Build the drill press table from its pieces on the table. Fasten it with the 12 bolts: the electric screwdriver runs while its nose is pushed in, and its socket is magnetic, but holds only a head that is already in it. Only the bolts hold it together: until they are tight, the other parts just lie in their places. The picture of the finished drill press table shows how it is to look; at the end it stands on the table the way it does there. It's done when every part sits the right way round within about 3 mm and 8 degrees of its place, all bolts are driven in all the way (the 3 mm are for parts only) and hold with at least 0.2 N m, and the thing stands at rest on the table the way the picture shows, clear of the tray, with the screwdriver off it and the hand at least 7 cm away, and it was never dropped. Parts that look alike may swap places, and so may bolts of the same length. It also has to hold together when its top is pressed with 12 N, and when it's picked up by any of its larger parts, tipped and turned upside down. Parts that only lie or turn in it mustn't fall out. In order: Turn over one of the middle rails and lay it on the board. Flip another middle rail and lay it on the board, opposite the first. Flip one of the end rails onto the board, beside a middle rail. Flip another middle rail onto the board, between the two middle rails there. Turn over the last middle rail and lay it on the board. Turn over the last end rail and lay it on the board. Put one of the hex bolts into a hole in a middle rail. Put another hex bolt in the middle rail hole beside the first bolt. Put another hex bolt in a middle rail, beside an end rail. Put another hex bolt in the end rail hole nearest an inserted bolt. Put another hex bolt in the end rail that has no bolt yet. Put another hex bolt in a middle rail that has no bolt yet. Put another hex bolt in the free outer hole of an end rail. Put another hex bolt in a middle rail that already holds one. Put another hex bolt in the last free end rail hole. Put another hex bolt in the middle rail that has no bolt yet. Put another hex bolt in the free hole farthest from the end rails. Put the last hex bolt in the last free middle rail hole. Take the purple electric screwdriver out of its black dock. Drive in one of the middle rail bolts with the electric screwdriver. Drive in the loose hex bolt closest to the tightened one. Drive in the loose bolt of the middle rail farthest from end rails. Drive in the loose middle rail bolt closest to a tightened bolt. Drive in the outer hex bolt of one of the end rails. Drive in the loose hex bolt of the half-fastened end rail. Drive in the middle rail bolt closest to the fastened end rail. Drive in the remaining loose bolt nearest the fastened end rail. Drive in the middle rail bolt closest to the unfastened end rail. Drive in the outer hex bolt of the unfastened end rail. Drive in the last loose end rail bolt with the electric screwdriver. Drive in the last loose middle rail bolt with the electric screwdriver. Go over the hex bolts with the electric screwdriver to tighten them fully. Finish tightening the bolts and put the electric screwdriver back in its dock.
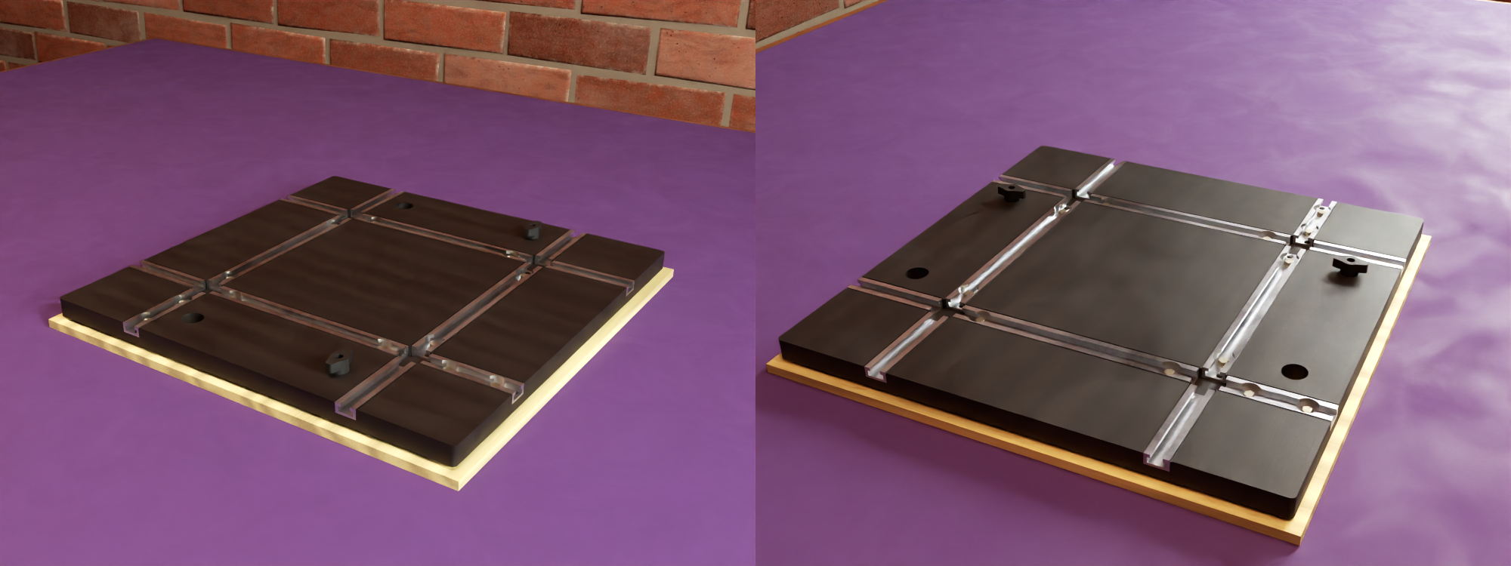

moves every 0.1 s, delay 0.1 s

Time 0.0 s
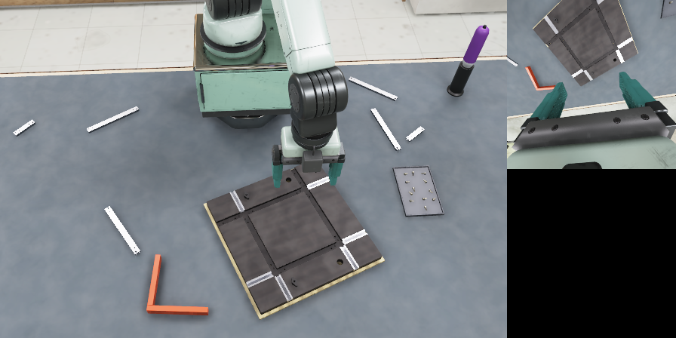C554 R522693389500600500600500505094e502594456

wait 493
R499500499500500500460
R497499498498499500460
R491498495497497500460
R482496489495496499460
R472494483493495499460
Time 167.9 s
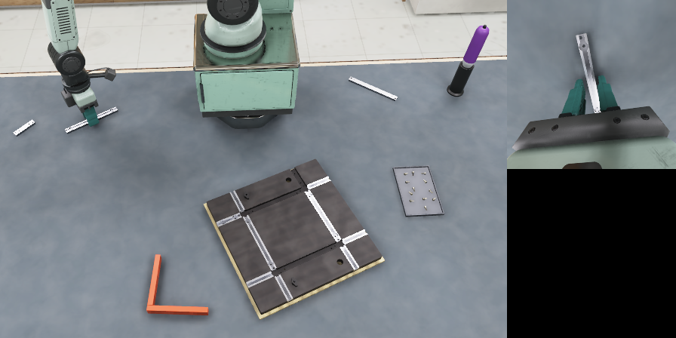C554 R385764489500600500555500417026e405627498

hold
hold
hold
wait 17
R500498500
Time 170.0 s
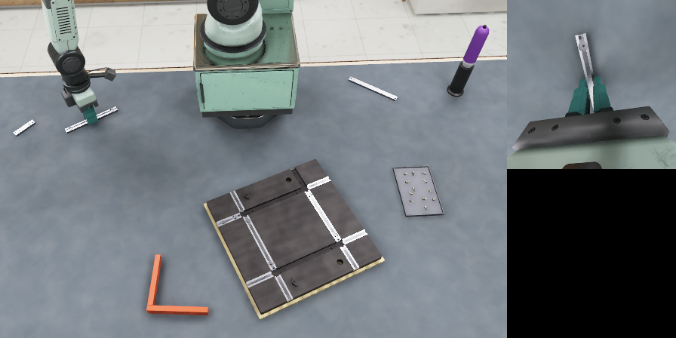C554 R385764489500600500555500417013e405627498

R500494500
R501487497
R505479491
R511477481500501499500
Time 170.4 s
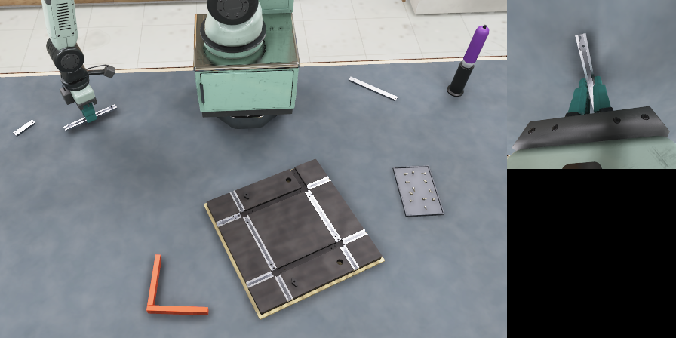C554 R385759487500600500555500417013e408622497

R517479469
R522483460499501499500
R526489458
R528492456499501499500
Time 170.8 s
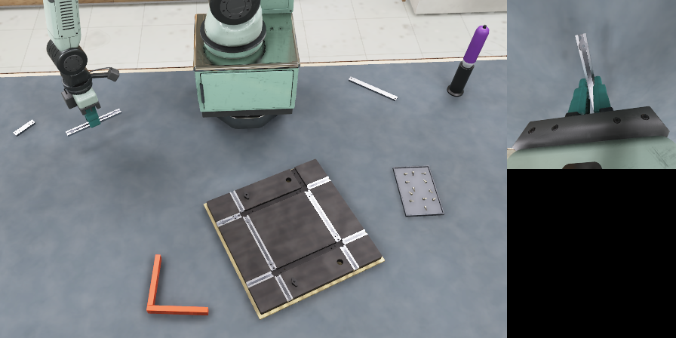C554 R394751472501600499554499416013e415615486

R529495455
R530496455499501500500
R530495456499502500500
R531495458499502499500
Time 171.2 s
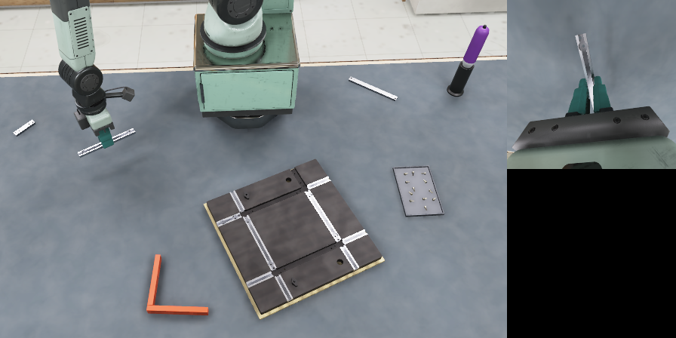C554 R408749452501600498552498415013e424612470

R532496460
R535496460499500499500
R535496462499501499500
R536497463
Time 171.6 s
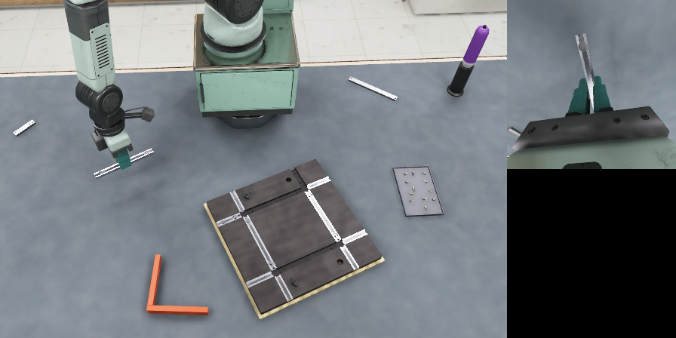C554 R423747435502600497551496414013e435611457

R536497464499501500500
R538497464
R541497465499501499500
R542498468499501499500
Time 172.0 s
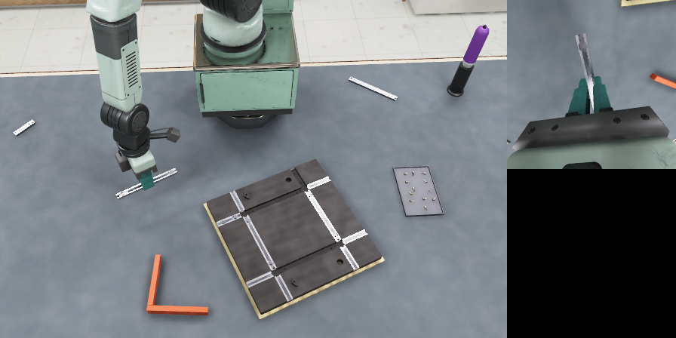C554 R439746419503600496549495413013e448610446

R542499470
R543499470499501500500
R544500472
R547501473499501499500
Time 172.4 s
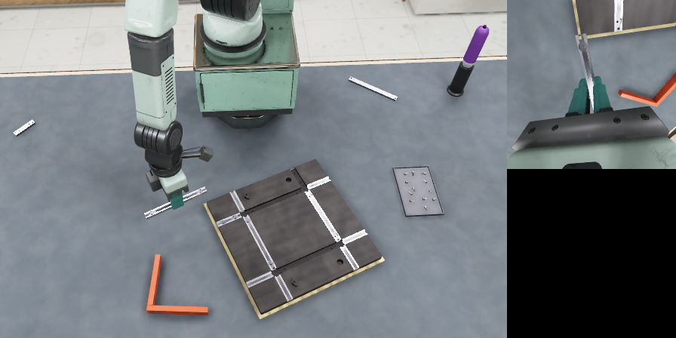C554 R458746406502600495548494412013e464611438

R548500476
R548499478e532503491
R548500478499501499500
R547501480
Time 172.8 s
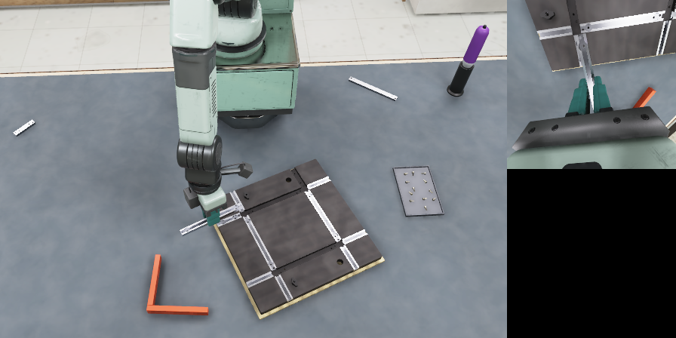C554 R477746397503600494547493412013e475612434

R549501481499501500500
R550502482499501500500
R550502484499501499500
R550503486499501499500
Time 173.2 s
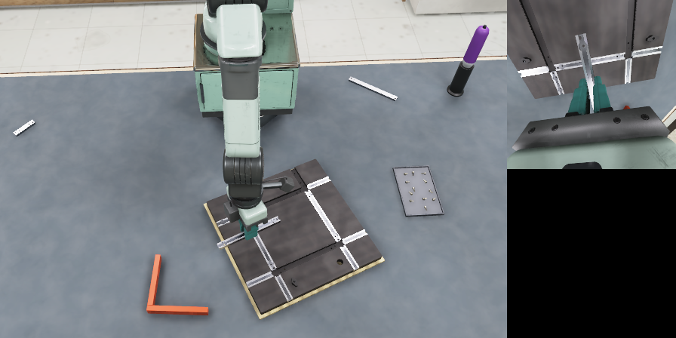C554 R501746388504600493545492411013e495616431

R551505486499501499500
R549507486
R546510488499501500500
R538512491
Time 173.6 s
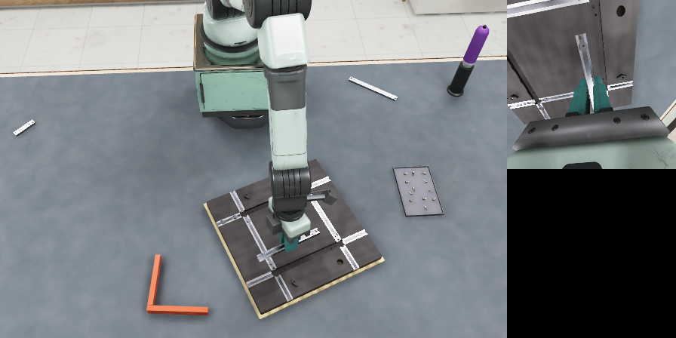C554 R523750382504600492544491411013e511623430

R525516495499501499500
R513517498499501499500
R505514499
R501508500
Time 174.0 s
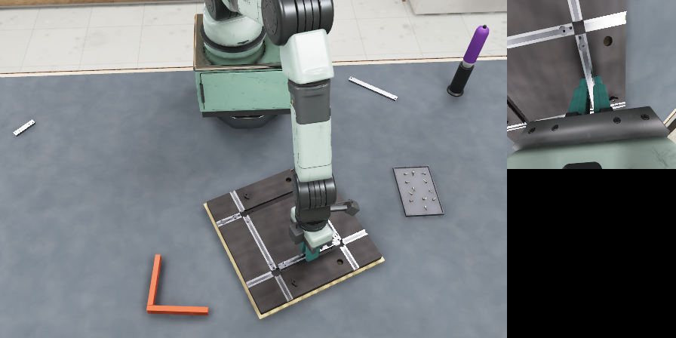C554 R530756381505599491543490410013e516629428

R500503500
hold
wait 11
R500501500
R500503500
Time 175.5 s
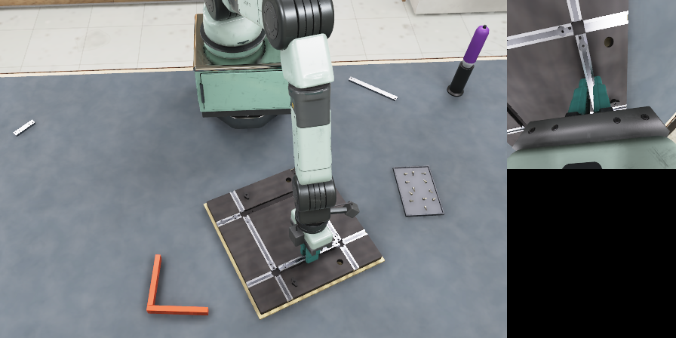C554 R530757381505599491543490410013e516630428

R500504500
R500503500
R500502500
R500502500
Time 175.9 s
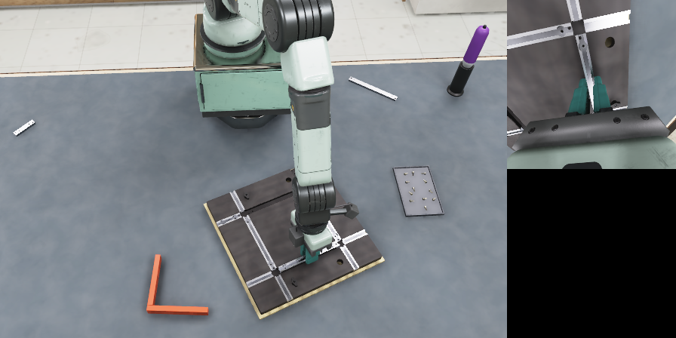C554 R530758381505599491543490410013e516631428

R499501500500500501500
R499500501
R500500501501500500500
R500500501502500500500
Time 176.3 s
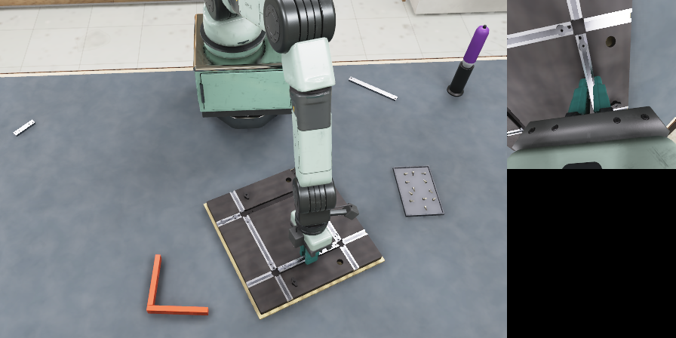C554 R530759381504600491543490410013e517631428

R500501501503500502500
R500501500505500503500
R500502500505500503500
R499502500504500502500
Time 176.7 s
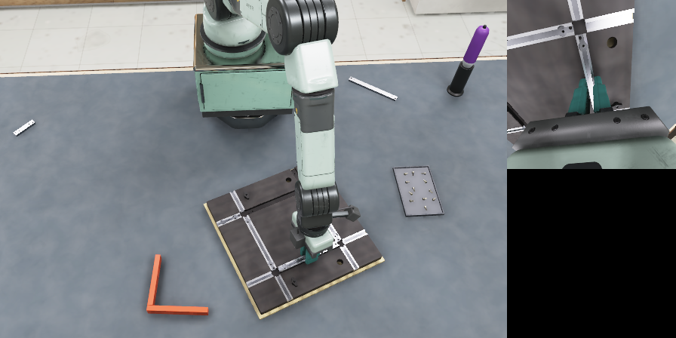C554 R530759381502600496543496410013e519633428

R500501500503500501500
hold
hold
hold
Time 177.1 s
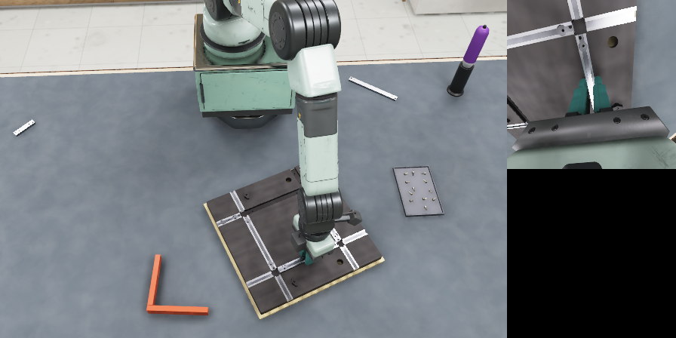C554 R530760381500600500543500410013e520634427

hold
R500500500500500500514
R500500500500500500506
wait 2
R500499500
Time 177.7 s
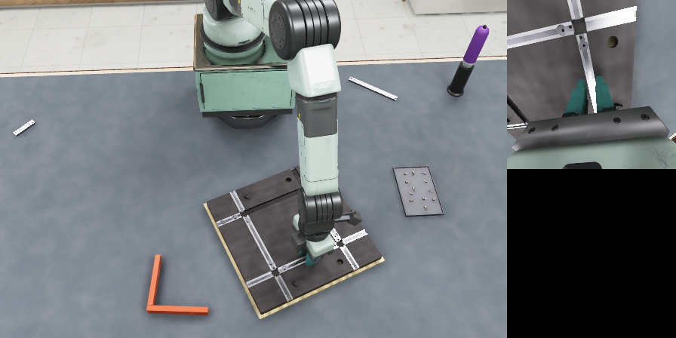C554 R530760381500600500543500410019e520634427

R500496500
R500496500500500500489
hold
hold
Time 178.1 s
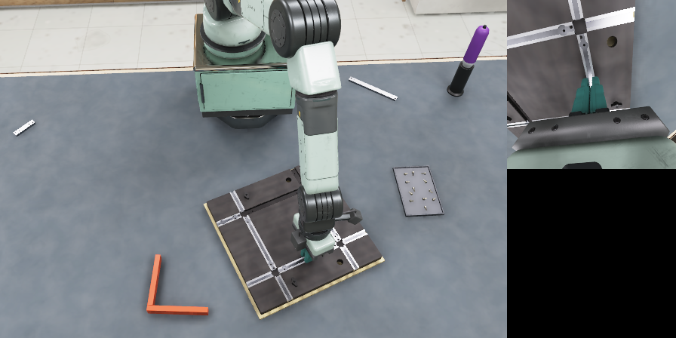C554 R530758381500600500543500410005e519633427

hold
R500501500
R500503500
R501505500
R501505501
R500503501
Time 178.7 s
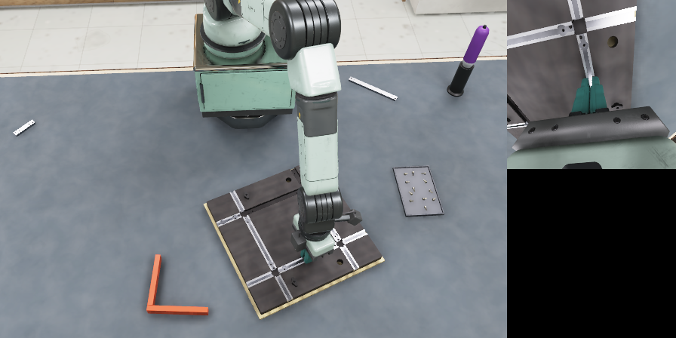C554 R530760381500600500543500410005e520635427

hold
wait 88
R500500501
R500495501
R501485501501498499520
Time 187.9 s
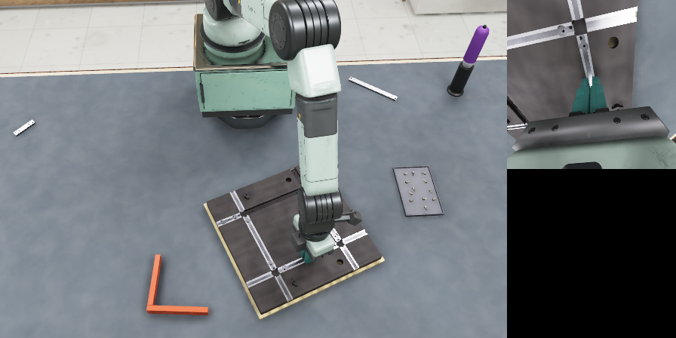C554 R530759381500600500543500410005e520634427

R503474502501495498500
R508469506502491497500
R514469512503487495500
R521473517504485494500
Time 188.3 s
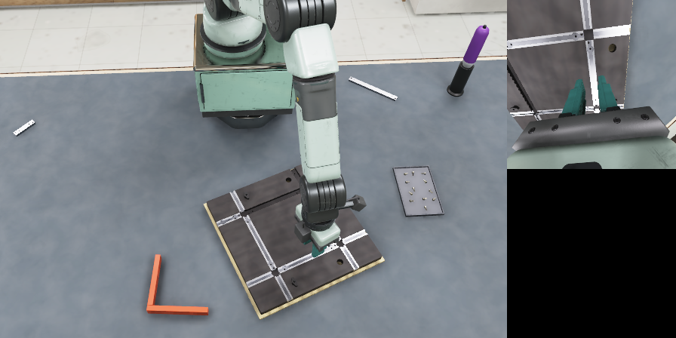C554 R533747384505600503554500416025e516624431

R527478520505484494500
R529484522505484494500
R529487524506484494500
R528491526506485495500
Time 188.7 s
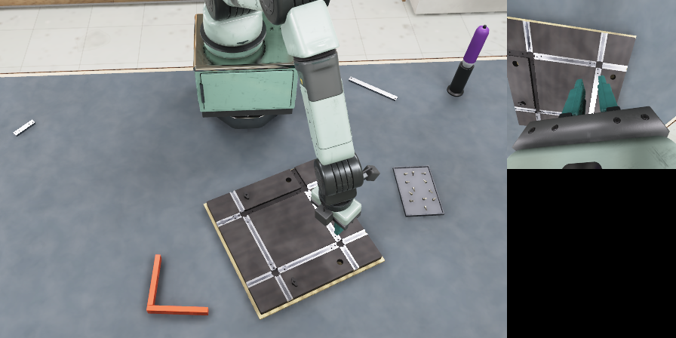C554 R544740392511599511571500429025e514620433

R529493527506485495500
R530494530507484495500
R530495531507484496500
R531497532506484496500
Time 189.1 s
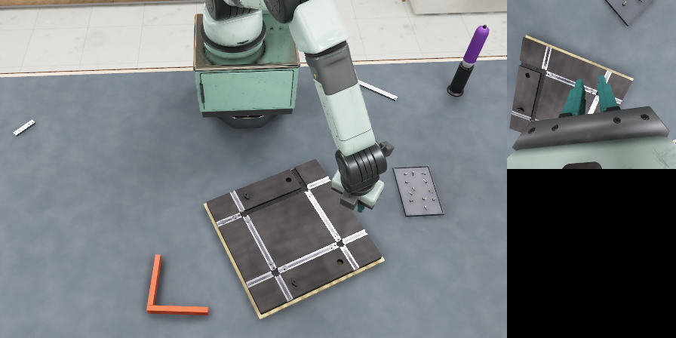C554 R558736406514596525587501451025e517619435

R531498533507485496500
R529498534507485497500
R529498535507485498500
R528499536507485498500
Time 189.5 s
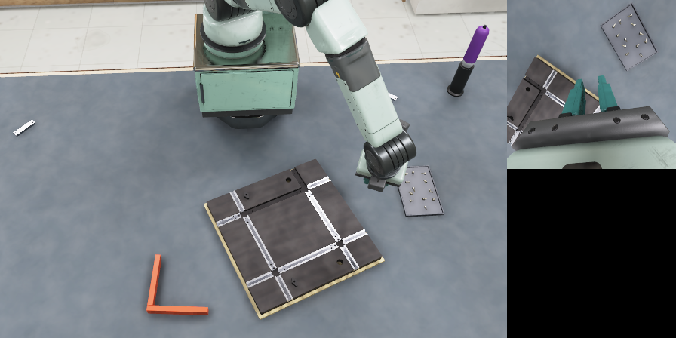C554 R572735421511592538596500473025e523622436

R527499537507485498500
R524500539507485499500e516511502
R523500540508485500500
R520500540508486500500
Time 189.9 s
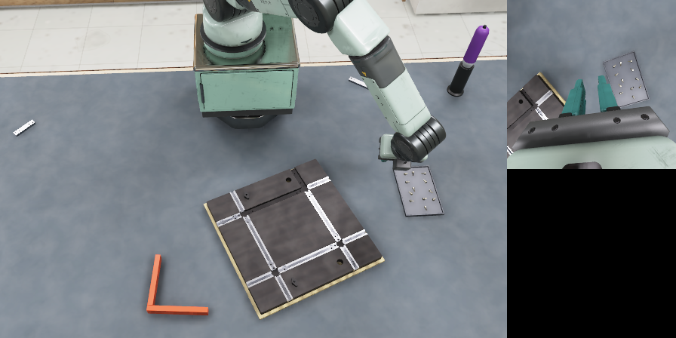C554 R583735438502587549600501496025e531627437

R518500542507486500500
R517500543507485500500
R515500543507485501500
R514501542507485501500
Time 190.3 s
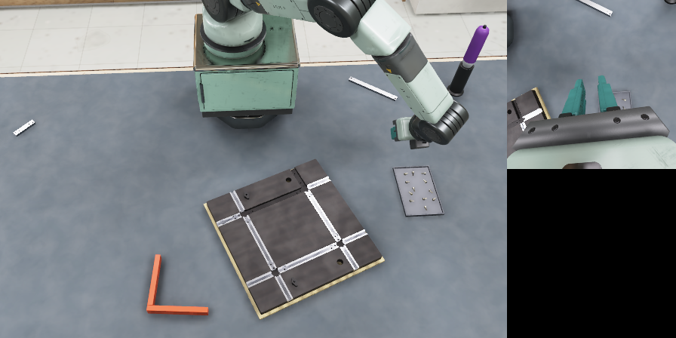C554 R590735457489581557598501518025e540631441

R513501542508485501500
R512503542508485502500
R510505542507485503500
R509506542506485503500
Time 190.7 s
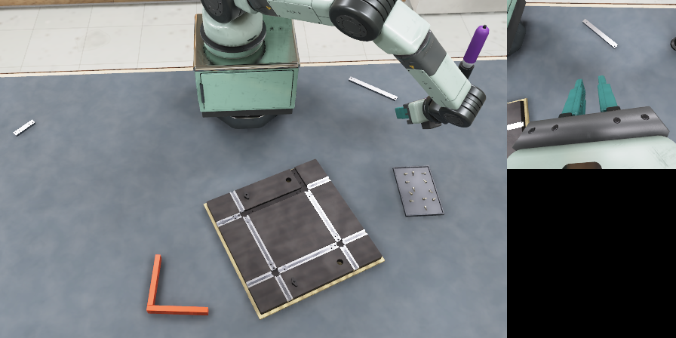C554 R596736476472574562591500541025e551639448

R507506540506485503500
R505507540507484504500
R505508540507484505500
R505510537506485505500
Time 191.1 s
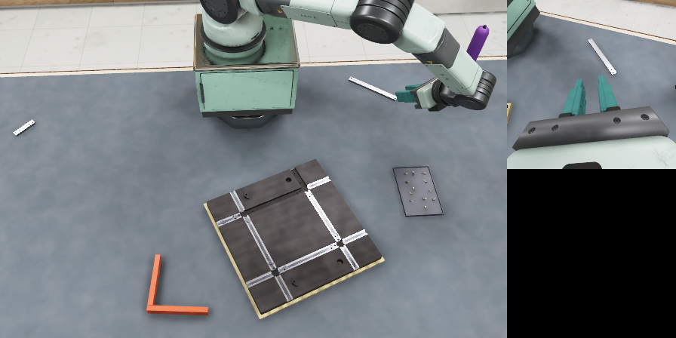C554 R598739493454565560579500561025e562650457

R504514537506484505500
R502519532505485505500
R502525527505486505500
R501527520504488504500
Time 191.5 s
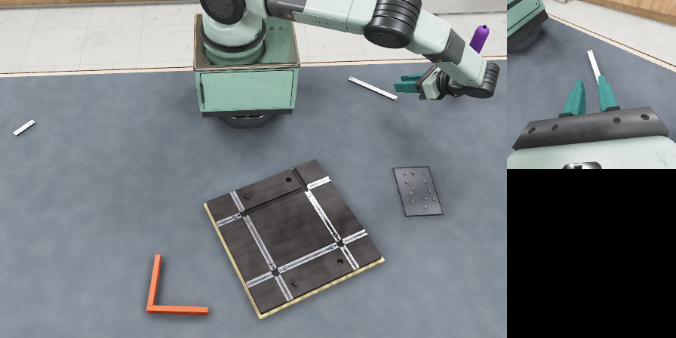C554 R600748508436556552563500578025e571667471

R500527513502491503500
R500522506501495502500
R500516502501497501500
R500508500
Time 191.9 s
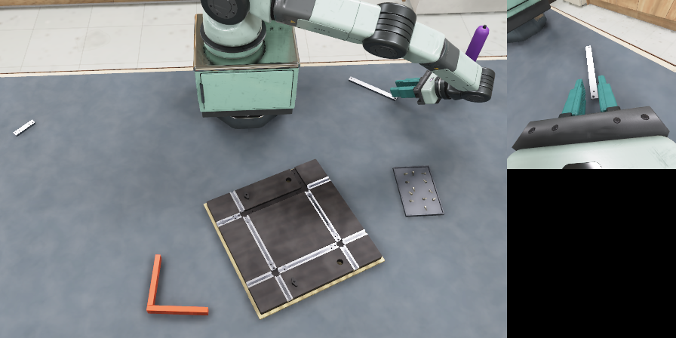C554 R600757511429553547555500584025e574680480

R500503500
hold
hold
R500500500
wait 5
R500501500
R500503500
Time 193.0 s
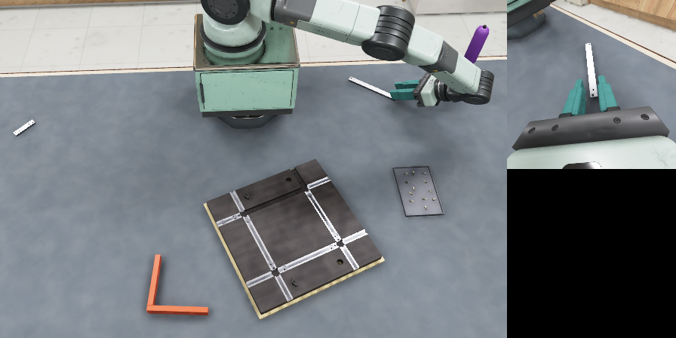C554 R600758511429553547555500584025e574681480

R500505500
R500507500
R499508500
R500507500
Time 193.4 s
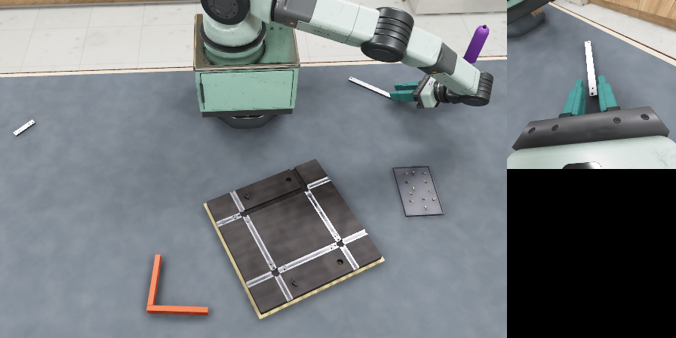C554 R600760511429553547555500584025e574684481

R501505500
R500503500
hold
hold
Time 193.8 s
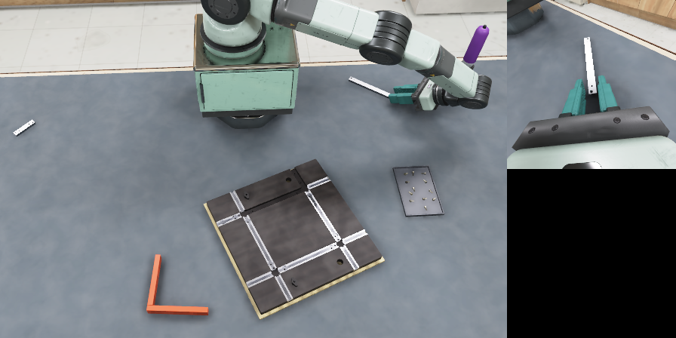C554 R600762511429553547555500584025e573686481

R500500500500500500497
hold
hold
R500500500500500500497
hold
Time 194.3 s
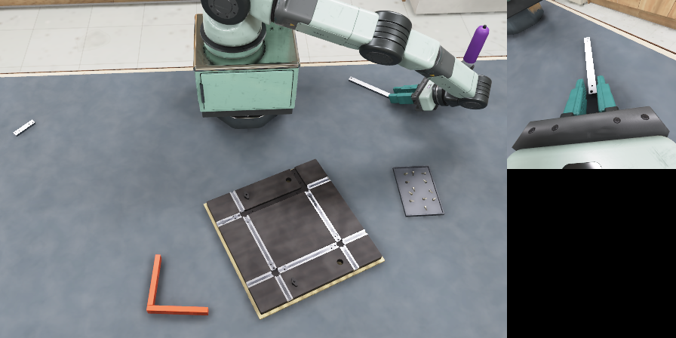C554 R600762511429553547555500584019e573686482

R500500500500500500497
hold
R500500500500500500497
hold
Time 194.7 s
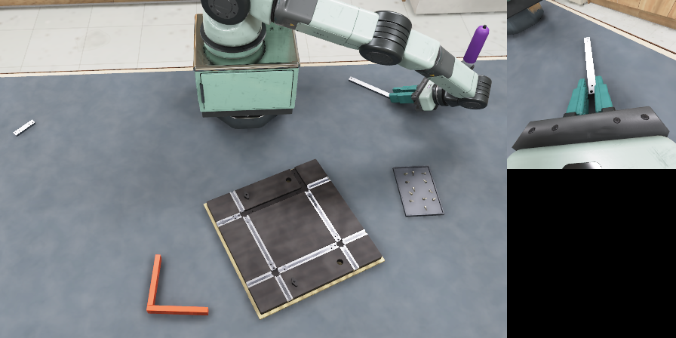C554 R600762511429553547555500584014e573686482

R500500500500500500497
hold
hold
R500500500500500500497
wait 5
Re498502495
Re496505491
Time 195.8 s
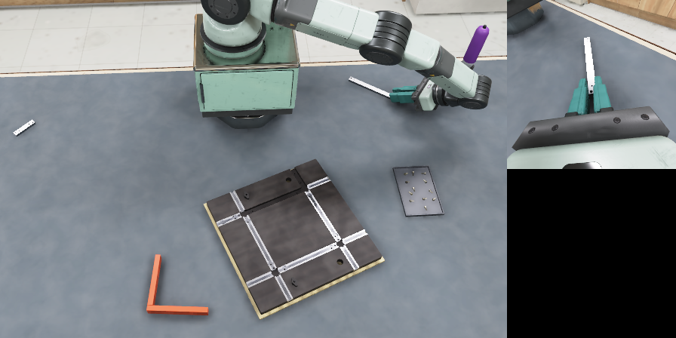C554 R600762511429553547555500584013e573686481

R500500500e496507489
Re495508490
Re495510491
Re494513489
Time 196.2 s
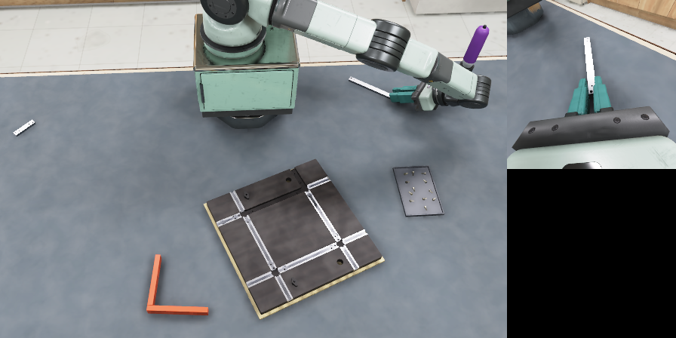C554 R600762511429553546555500584013e571690477

Re494512491
R500499500e495508492
R500496500499500499500
R500491501498500497500
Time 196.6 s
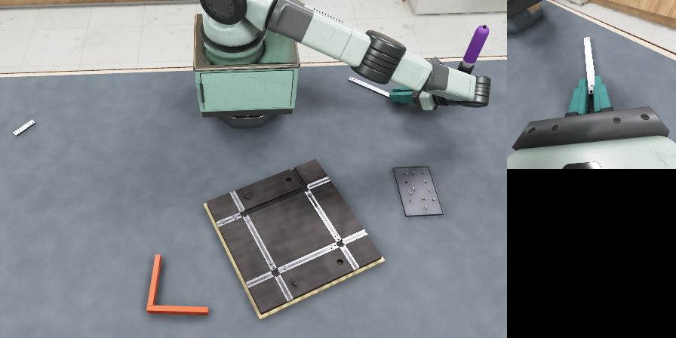C554 R600762511429554546555500584013e569692473

R500484500497500495500
R500477500495500492500
R500472499493501489500e493458472
R500470499491501487500
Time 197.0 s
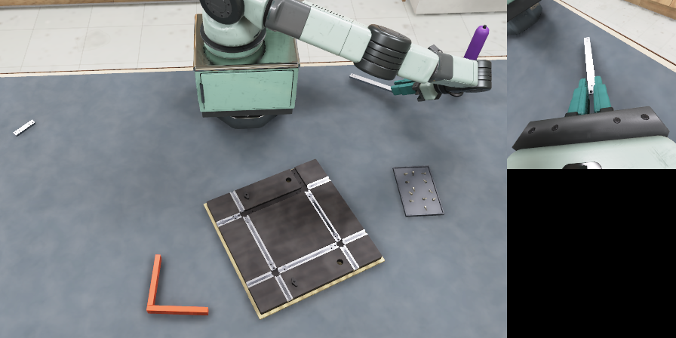C554 R600752511437565542555500584013e567678463

R501470499491500486500
R501472498491500486500
R502473497490500485500e488455488
R502474496490500485500
